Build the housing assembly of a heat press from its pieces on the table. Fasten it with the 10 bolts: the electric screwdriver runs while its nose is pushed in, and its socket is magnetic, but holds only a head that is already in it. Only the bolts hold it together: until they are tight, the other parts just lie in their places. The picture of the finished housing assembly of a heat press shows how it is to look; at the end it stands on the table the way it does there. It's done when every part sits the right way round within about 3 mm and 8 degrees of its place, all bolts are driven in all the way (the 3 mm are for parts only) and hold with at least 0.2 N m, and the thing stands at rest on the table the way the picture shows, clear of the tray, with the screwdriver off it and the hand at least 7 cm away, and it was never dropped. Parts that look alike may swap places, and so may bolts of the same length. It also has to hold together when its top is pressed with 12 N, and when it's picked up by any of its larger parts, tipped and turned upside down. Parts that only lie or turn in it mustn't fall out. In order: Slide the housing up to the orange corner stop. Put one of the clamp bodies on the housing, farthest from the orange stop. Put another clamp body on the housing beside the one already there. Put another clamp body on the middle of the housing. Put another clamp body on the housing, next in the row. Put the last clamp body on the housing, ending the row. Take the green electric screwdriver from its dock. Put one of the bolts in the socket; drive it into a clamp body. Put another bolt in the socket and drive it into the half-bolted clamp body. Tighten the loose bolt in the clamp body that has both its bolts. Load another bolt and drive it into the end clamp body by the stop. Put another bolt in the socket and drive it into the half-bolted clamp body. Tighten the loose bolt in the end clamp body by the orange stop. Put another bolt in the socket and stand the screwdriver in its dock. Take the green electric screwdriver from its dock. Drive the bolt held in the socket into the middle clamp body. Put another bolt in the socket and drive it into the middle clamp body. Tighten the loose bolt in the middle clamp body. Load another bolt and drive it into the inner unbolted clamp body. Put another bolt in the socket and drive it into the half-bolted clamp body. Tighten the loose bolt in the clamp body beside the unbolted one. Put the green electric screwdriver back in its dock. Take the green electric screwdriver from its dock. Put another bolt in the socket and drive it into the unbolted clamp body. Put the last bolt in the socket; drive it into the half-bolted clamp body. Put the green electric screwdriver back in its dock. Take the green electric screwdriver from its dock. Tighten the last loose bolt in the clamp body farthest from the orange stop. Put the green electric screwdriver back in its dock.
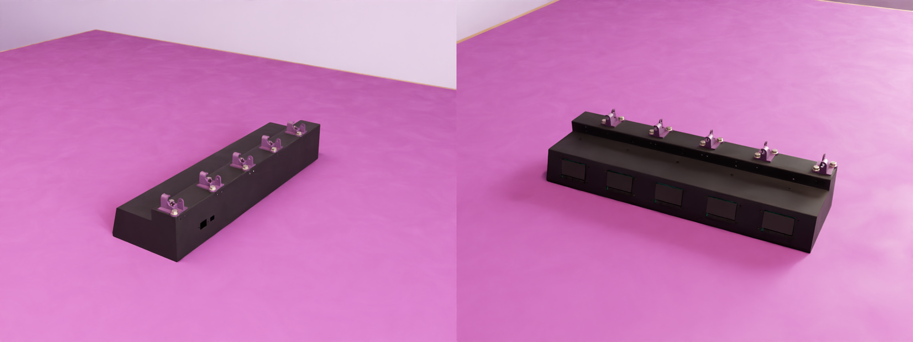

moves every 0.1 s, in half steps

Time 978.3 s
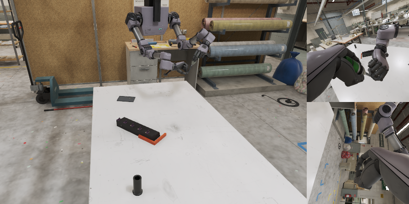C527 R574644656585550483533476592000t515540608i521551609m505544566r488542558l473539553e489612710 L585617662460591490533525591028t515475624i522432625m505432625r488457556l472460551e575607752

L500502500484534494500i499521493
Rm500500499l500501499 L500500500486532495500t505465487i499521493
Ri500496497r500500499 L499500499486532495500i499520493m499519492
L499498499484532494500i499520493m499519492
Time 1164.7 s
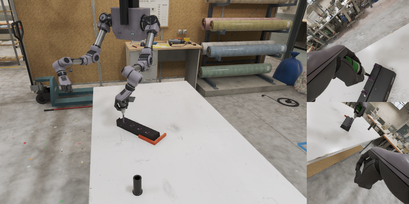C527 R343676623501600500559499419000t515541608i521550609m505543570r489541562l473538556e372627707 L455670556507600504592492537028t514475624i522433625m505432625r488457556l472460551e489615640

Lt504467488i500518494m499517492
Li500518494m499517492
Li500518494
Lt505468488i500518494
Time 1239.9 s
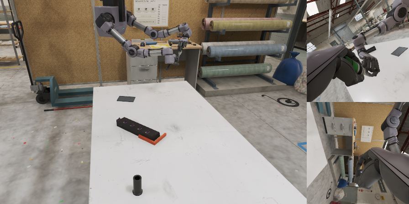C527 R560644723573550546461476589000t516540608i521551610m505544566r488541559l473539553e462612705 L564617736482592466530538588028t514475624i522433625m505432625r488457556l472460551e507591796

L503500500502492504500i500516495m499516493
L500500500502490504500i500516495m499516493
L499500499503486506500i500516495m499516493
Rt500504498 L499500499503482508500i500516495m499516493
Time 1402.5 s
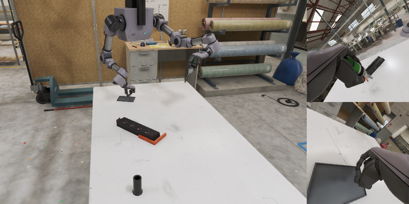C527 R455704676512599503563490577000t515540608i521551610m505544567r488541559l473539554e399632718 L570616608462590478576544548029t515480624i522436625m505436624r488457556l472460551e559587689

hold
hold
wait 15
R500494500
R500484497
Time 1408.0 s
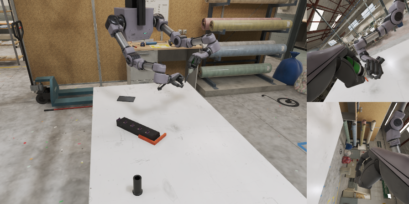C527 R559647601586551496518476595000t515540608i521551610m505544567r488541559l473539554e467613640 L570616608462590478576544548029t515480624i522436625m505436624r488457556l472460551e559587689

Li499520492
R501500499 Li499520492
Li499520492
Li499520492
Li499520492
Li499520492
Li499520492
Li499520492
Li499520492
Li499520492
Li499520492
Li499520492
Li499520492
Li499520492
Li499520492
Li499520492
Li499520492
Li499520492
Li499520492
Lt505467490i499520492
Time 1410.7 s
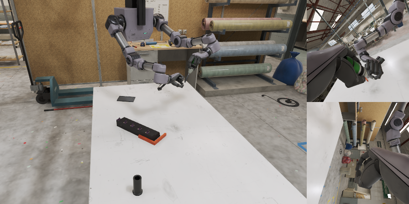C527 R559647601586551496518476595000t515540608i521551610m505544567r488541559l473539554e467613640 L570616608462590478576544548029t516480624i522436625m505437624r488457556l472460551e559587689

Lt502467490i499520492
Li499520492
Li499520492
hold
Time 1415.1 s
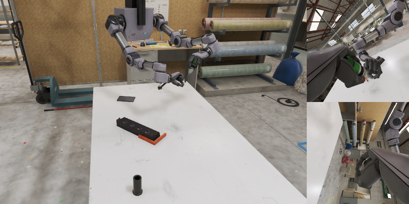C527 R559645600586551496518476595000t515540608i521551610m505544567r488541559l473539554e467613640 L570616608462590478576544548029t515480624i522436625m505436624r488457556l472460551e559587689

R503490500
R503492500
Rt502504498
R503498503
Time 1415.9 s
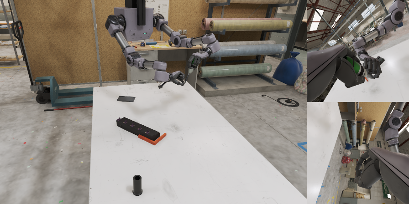C527 R560644601586551496518476595000t515540608i521551610m505544567r488541559l473539554e467613641 L570616608462590478576544548029t515480624i522436625m505436624r488457556l472460551e559587689

R504498501
hold
R501496501
R500496503
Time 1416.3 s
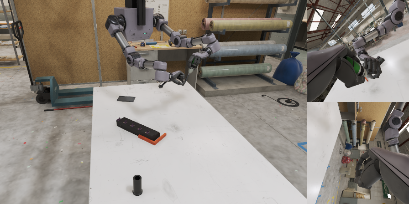C527 R560643601586551496518476595000t516540608i521551610m505544567r488541559l473539554e468612641 L570616608462590478576544548029t515480624i522436625m505436624r488457556l472460551e559587689

R500500500
hold
hold
hold
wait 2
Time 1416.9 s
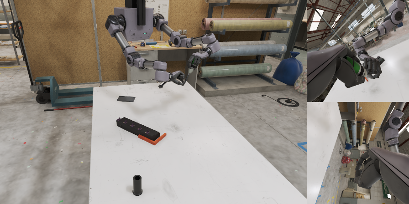C527 R560643601586551496518476595000t516540608i521551610m505544567r488541559l473539554e468613641 L570616608462590478576544548029t515480624i522436625m505436624r488457556l472460551e559587689

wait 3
R500500500
L501498499
hold
L503498500
hold
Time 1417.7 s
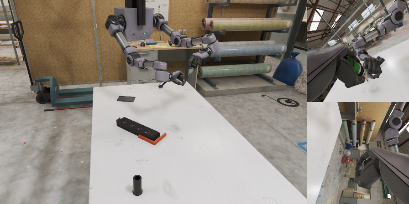C527 R560644601586551496518476595000t516540608i521551610m505544567r488541559l473539554e468613641 L570616608462590478576544548029t515480624i522436625m505436624r488457556l472460551e559586689

L501498501500498500500
Rt500504498 L499498501501496501500
L497498500503494500500
L499498499503494500500
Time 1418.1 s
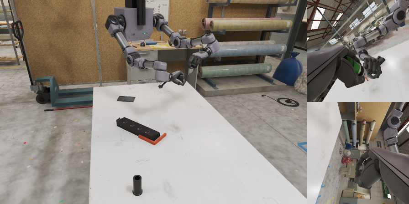C527 R560644601586551496518476595000t515540608i521551610m505544567r488541559l473539554e468613641 L570616608463590478574543551029t515480624i522436625m505436624r488457556l472460551e558589690

L500498497503494503500
L503500497503492503500m500517492
L503500497503492503500
L501500499503490503500
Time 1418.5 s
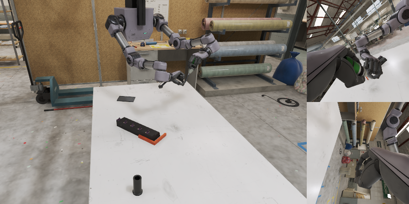C527 R560644601586551496518476595000t515540608i521551610m505544567r488541559l473539554e468613641 L570616607462590478570543556029t515480624i522436625m505436624r488457556l472460551e558591691

L501500499506488503500
L500502500506486503500
L499502499507482504500
L499500499509478505500t504468490i499519492
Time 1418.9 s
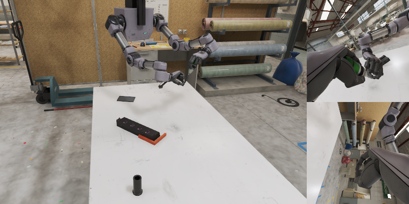C527 R560644601586551496518476595000t515540608i521551610m505544567r488541559l473539554e468613641 L570616607462590478562542567029t515480624i522436625m505436624r488457556l472460551e556596692

L499500499510474507500
L500500497512470508500
L500500497513468509500t504466489
L501500499513468509500i499520492m500517491
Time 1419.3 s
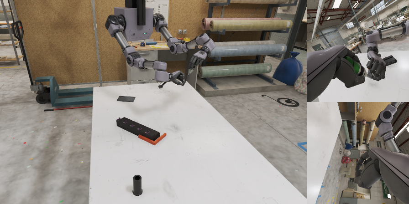C527 R560644601586551496518476595000t516540608i521551610m505544567r488541559l473539554e468613641 L570616607461590478542538582029t515480624i522436625m505436624r488457556l472460551e552603695

L501500499515468508500
L500500497515466508500
L500500497513466509500
L500500500513468509500
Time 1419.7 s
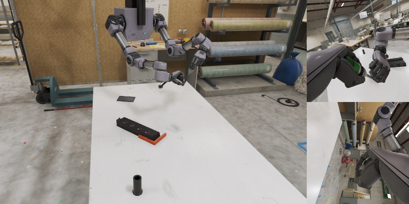C527 R560644601586551496518476595000t516540608i521551610m505544567r488541559l473539554e468613641 L571616607461589478518531593029t515480624i522436625m505436624r488457556l472460551e547608696

L500500500515468508500
Rt501505497i500496497m500501499r500500499l500500499 L499500499515468508500
Rt501506497i500495497m500501498r500501498 L499500499512470508500
Rt501505498i500496498l500501499 L500500497512472508500
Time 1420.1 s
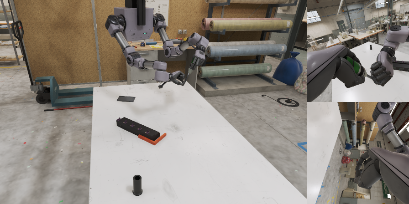C527 R560644601586551496518476595000t516540608i521551610m505545566r488542558l473539553e468613641 L571616607460589478494522597029t515480624i522436625m505436624r488457556l472460551e541611696

Rt500505498 L500502497513474506500
Rm500500501r500500501 L500500497509482505500
Rl500500501 L500500500504492501500
Ri500497498r500499501
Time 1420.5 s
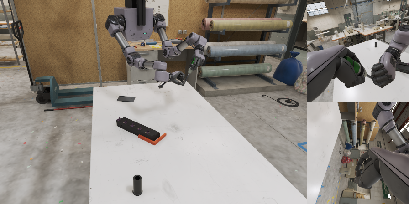C527 R560644601586551496518476595000t515540609i521550610m505545566r488542559l472540553e468613641 L571616607460589478482516597029t515480624i522436625m505436624r488457556l472460551e538612695

hold
hold
hold
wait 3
L501498499
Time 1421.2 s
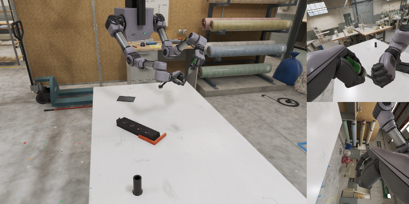C527 R560644601586551496518476595000t514540609i521550610m505545566r488541559l472540554e468613641 L571616607461589478483516597029t515480624i522436625m505436624r488457556l472460551e538612695

L503496500
L503494500
Rt502505497
L501496499
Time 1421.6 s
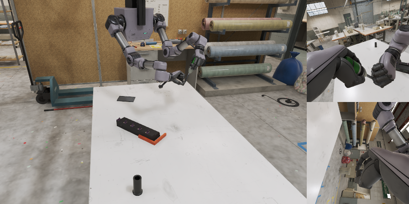C527 R560643601586551496518476595000t514541608i521551610m505545566r488541559l472540554e468613641 L571616607460589478483516597029t515480624i522436625m505436624r488457556l472460551e538611695

hold
hold
hold
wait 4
L503498500
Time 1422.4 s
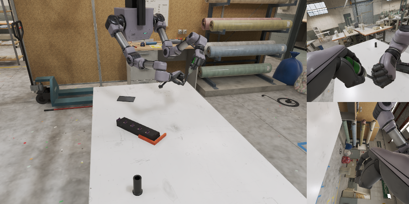C527 R560644601586551496518476595000t514541608i521551610m505545566r488541559l472540554e468613641 L571616607461589478483516597029t515480624i522436625m505436624r488457556l472460551e538611695

L503500500
L500500500
L499500501
L497500500
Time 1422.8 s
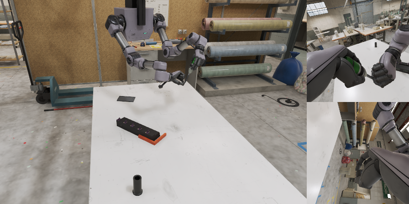C527 R560644601586551496518476595000t514541608i521551610m505545566r488541559l472540554e468613641 L571616607461589478483516597029t515480624i522436625m505436624r488457556l472460551e538611695

Rt503504498 L499500499499502499500t505466489
L500498497499504499500
L501498496497504500500
L501498496497504500500
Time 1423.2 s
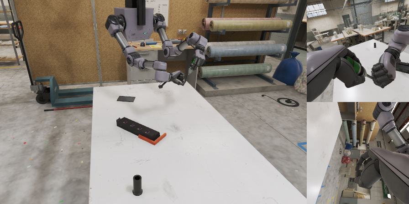C527 R560644601586551496518476595000t515540608i521551610m505545566r488541559l472540554e468613641 L571616606460589478485517597029t515480624i522436625m505436624r488457556l472460551e539611695

L501500499497506497500
L501500501497508497500
L503500503496508499500
L503500503496508499500
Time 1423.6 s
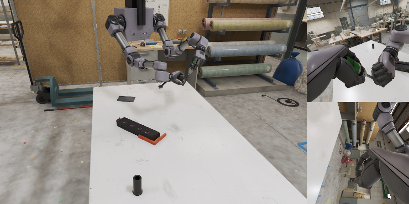C527 R560644601586551496518476595000t515540608i521551610m505545566r488541559l472540554e468613641 L571616607460589478491520598029t515480624i522436625m505437624r488457556l472460551e540611696

L500500500496510496500
L497498497496512496500
L497500497493516496500t503465489
L500500500491520495500
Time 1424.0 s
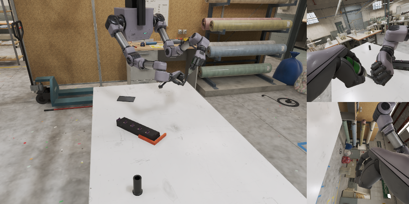C527 R560644601586551496518476595000t515540608i521551610m505545566r488541559l472540554e468613641 L571616607461589478502525597029t515480624i522436625m505437624r488457556l472460551e543610696

L500502500490524493500
L500500500488528492500t504466489
L499500501485532492500
L499498501484532491500
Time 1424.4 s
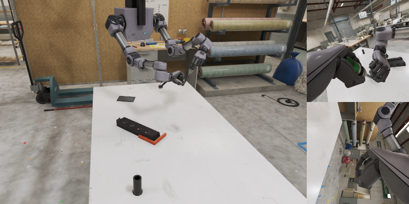C527 R560644601586551496518476595000t515540608i521551610m505545566r488541559l472540554e468613641 L571616607461589478525533591029t515480624i522436625m505437624r488457556l472460551e548608696

L499500501485532489500
L499498501487532491500t504465489i499519493
L500498500485534492500
R500502500 L500498500485532492500
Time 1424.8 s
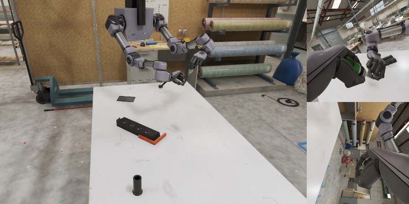C527 R560643601586551496518476595000t516540609i521551610m505545566r488541559l472540554e468613641 L570616607462590478548540578029t515480624i522436625m505436624r488457556l472460551e552603695

R500502500 L500498500485532492500t503466489
L499498501487532491500
Rt501505497 L500496500487530491500i499519493
L500498500488530492500t504467490i499519493
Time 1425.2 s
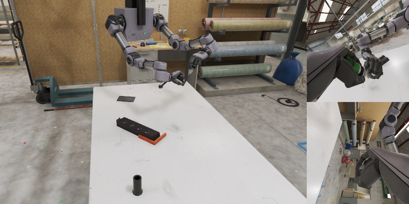C527 R560644601586551496518476595000t516540609i521551610m505545566r488541559l472540554e468613641 L570617607462590478567543560029t515480624i522436625m505436624r488457556l472460551e556595692

L500498500488526492500i499519493
L500498500490522493500i499519493
Lt503467490i499519493
Li499519493m500517492
